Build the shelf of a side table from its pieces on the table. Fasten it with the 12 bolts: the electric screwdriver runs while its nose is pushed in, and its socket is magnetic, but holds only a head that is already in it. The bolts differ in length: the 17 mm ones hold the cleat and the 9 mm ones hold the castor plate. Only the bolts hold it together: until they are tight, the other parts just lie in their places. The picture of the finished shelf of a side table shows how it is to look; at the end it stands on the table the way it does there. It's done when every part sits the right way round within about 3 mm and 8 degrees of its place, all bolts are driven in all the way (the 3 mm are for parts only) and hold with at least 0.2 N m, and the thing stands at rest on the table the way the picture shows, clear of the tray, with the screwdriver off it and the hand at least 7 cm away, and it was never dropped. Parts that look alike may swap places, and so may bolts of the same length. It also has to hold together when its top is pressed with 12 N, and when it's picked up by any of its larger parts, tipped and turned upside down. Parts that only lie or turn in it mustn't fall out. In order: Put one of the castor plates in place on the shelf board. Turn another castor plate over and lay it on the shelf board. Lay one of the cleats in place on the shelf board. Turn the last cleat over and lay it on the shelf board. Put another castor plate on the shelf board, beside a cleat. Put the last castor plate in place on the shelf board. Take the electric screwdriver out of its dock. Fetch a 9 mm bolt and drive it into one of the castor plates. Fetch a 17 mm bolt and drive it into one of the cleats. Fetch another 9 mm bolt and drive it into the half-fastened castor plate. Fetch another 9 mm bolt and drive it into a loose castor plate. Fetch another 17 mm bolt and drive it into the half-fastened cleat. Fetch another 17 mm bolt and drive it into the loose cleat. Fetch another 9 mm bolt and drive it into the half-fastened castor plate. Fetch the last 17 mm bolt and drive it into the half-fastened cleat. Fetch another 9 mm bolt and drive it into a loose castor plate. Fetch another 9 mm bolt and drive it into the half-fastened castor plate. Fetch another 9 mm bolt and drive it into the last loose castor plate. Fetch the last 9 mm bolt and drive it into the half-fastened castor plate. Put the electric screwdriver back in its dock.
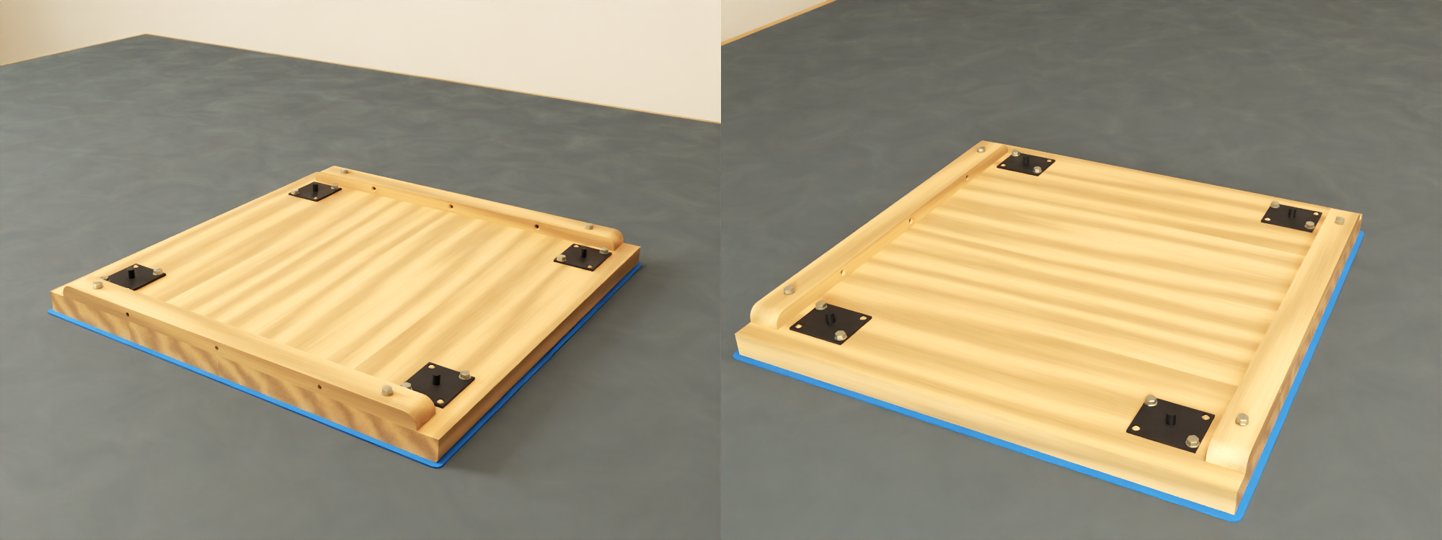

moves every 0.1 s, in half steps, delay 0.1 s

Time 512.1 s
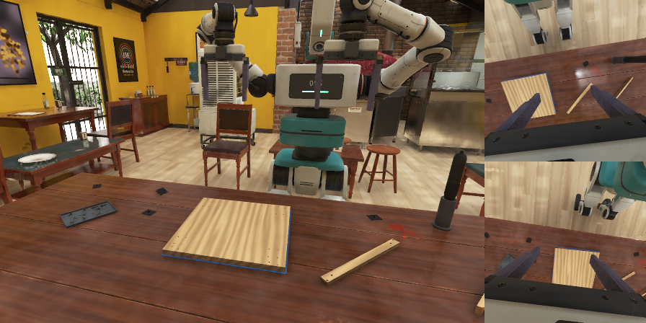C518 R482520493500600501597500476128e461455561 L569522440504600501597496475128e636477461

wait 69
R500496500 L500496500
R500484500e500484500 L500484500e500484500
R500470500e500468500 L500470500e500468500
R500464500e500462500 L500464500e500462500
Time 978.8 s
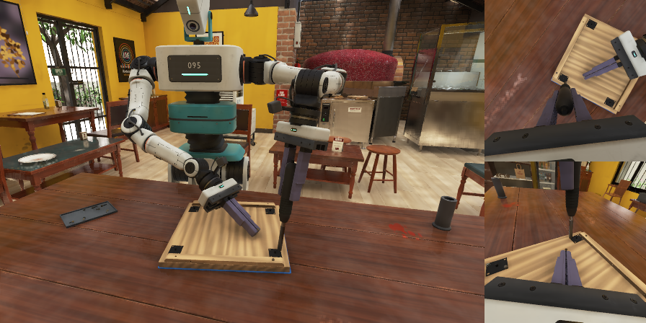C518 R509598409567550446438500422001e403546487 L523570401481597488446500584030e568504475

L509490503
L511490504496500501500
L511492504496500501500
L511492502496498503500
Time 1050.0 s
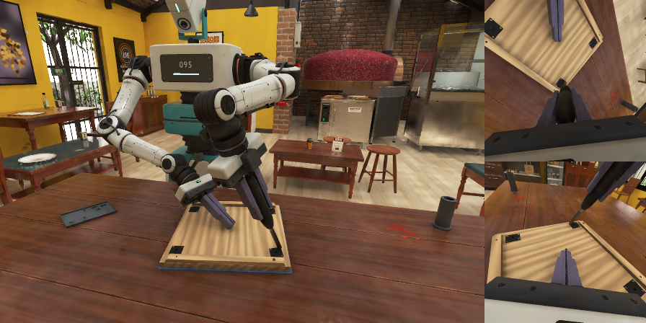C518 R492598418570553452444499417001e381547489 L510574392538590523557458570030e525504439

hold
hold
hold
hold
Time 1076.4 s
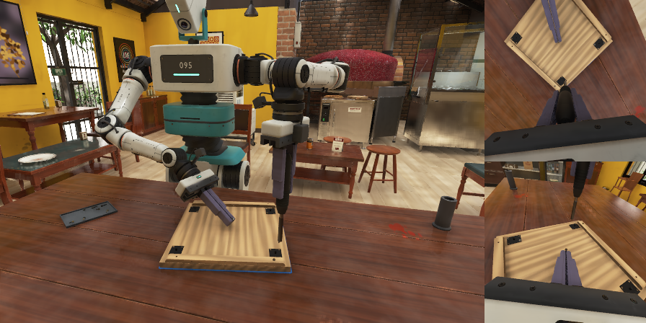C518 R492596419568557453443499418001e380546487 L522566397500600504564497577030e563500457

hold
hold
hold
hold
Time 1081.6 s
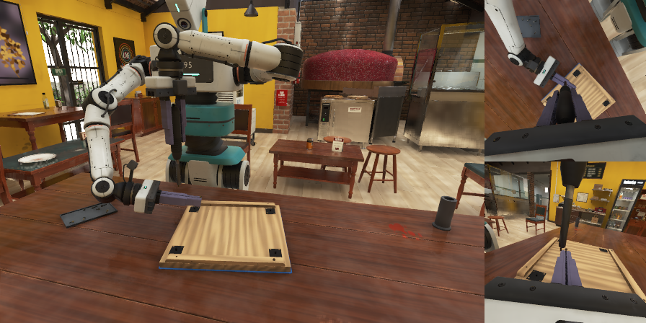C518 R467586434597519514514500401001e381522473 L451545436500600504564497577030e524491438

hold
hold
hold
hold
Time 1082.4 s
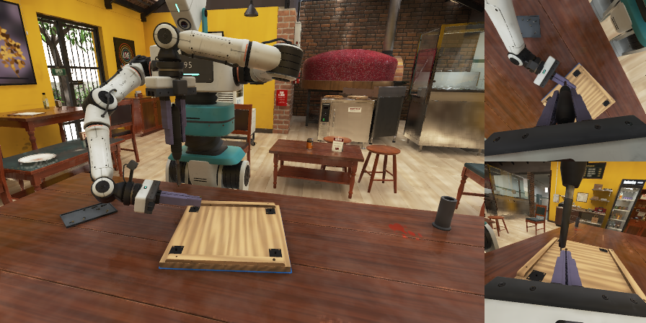C518 R467586434597519514514500401001e381522473 L451545436500600504564497577030e524491438

hold
hold
hold
hold
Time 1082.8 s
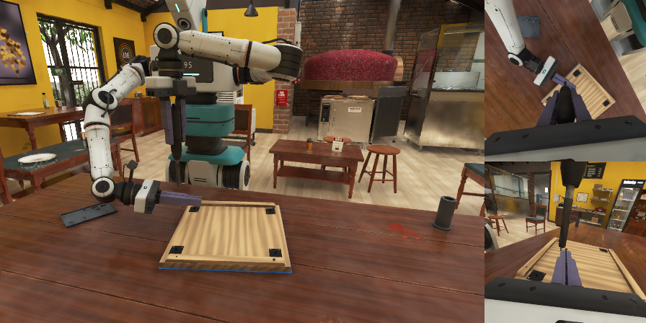C518 R467586434597519514514500401001e381522473 L451545436500600504564497577030e524491438

hold
hold
hold
hold
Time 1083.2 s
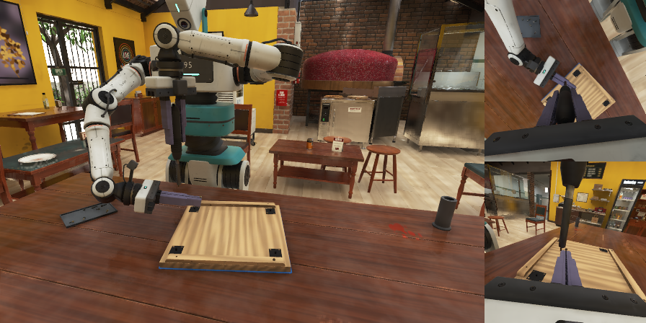C518 R467586434597519514514500401001e381522473 L451545436500600504564497577030e524491438

hold
hold
hold
hold
hold
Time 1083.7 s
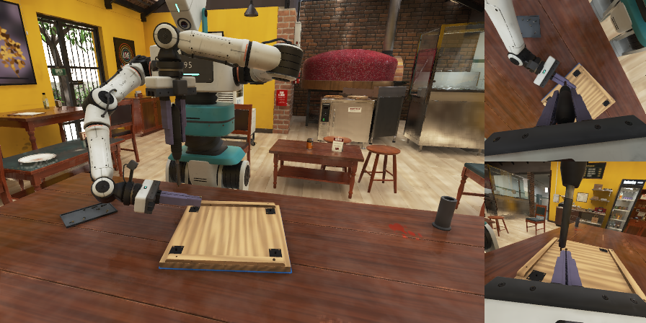C518 R467586434597519514514500401001e381522473 L451545436500600504564497577030e524491438

hold
hold
hold
hold
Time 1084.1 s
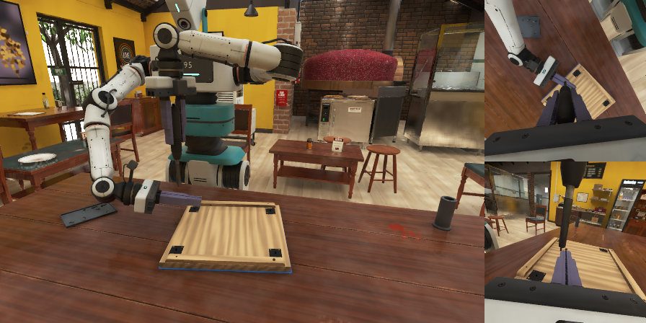C518 R467586434597519514514500401001e381522473 L451545436500600504564497577030e524491438

hold
hold
hold
hold
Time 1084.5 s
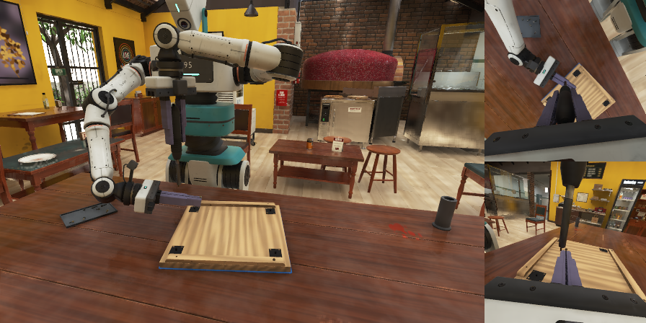C518 R467586434597519514514500401001e381522473 L451545436500600504564497577030e524491438

hold
hold
hold
hold
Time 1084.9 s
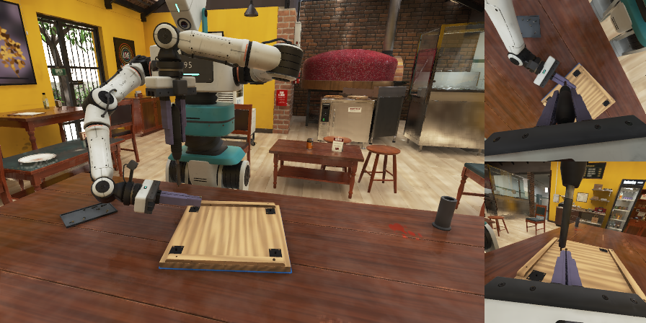C518 R467586434597519514514500401001e381522473 L451545436500600504564497577030e524491438

hold
hold
hold
hold
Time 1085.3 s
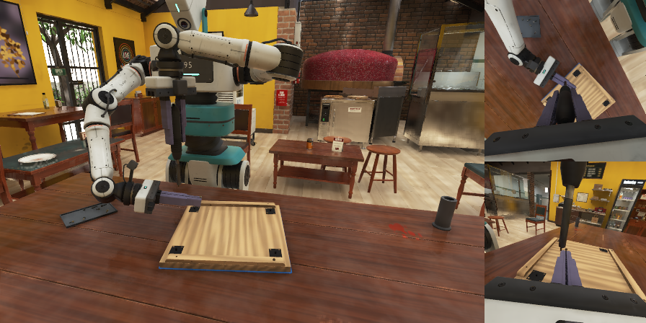C518 R467586434597519514514500401001e381522473 L451545436500600504564497577030e524491438

hold
hold
hold
hold
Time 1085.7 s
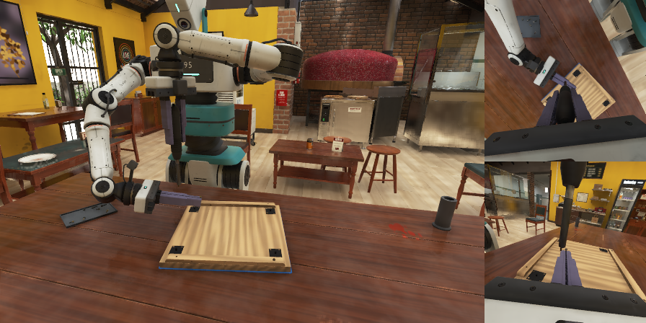C518 R467586434597519514514500401001e381522473 L451545436500600504564497577030e524491438

hold
hold
hold
hold
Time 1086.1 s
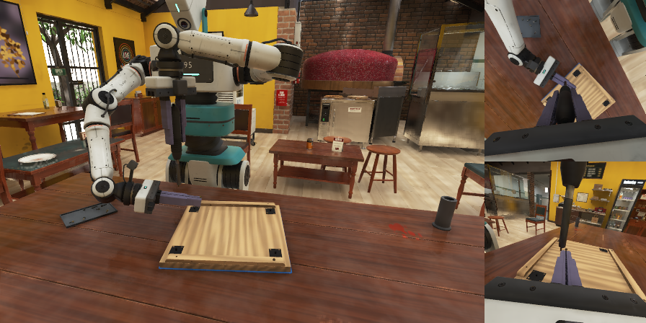C518 R467586434597519514514500401001e381522473 L451545436500600504564497577030e524491438

hold
hold
hold
hold
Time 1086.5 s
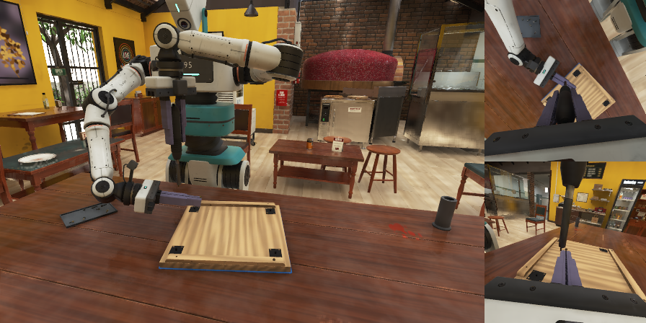C518 R467586434597519514514500401001e381522473 L451545436500600504564497577030e524491438

hold
hold
hold
hold
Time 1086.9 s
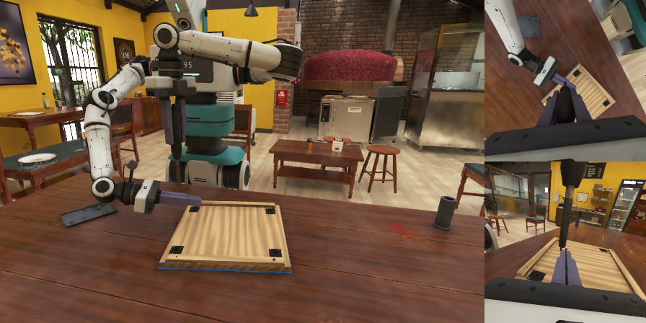C518 R467586434597519514514500401001e381522473 L451545436500600504564497577030e524491438

hold
hold
hold
hold
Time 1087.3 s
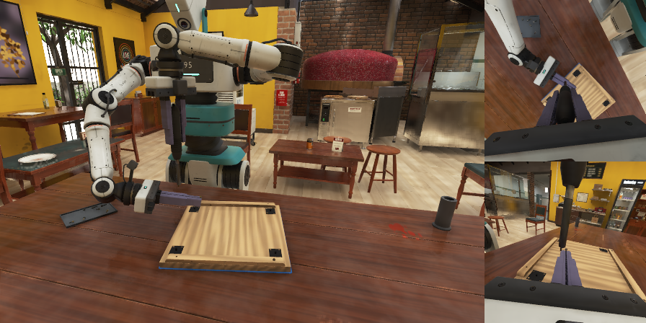C518 R467586434597519514514500401001e381522473 L451545436500600504564497577030e524491438

hold
hold
hold
L500498500500498500500
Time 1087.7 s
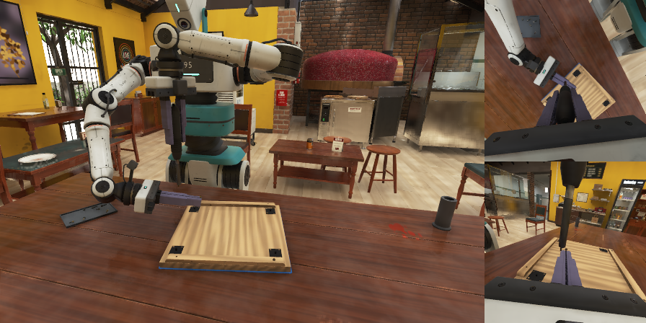C518 R467586434597519514514500401001e381522473 L451545436500600504564497577030e524491438

R494500501 L504498501500492500500
R486500499 L510500500500482500500
R476500490496502501500 L516502499500468500500
R469502477490508502500 L522502500500456500500
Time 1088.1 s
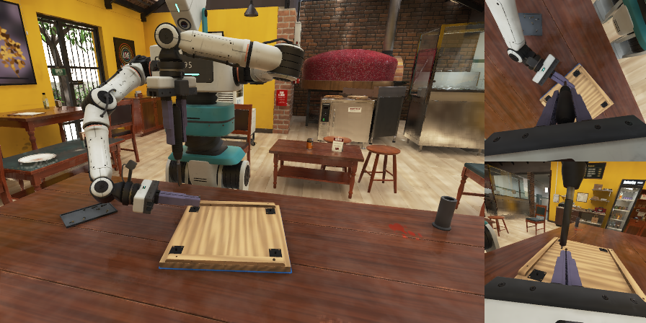C518 R465586434597519514514500401001e380522473 L452545436500600504558497581030e525491438

R464504458480516504500 L527502501500444500500
R463504440469522508500 L531504501500436500500
R460504422460530513500 L534504498500434500500
R455506410455534520500 L534502498500434500500
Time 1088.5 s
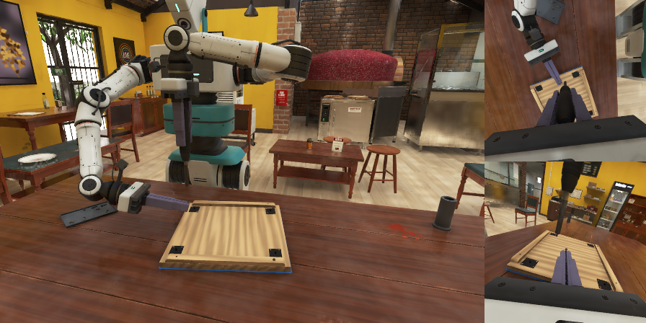C518 R458587426597523500503485401001e374520473 L457546437498600504520497598030e531491439

R445504410452534529500 L530502499502436500500
R434502414453534535500 L526504499502442498500
R419504425461530542500 L520504498500456498500
R409506437466524549500 L514502499500470500500
